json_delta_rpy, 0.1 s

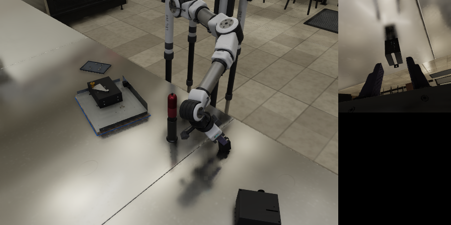R 640 419 81, -51 29 -81, -50 -87 0, 43. Base. Camera 1392 688 856, -64 -42 -64, -55 83 0

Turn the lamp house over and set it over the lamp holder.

{"arm": {"position": {"x": 3.0, "y": -1.9, "z": -5.8}, "rotation": {"roll": 1.6, "pitch": 3.3, "yaw": 0.1}}}
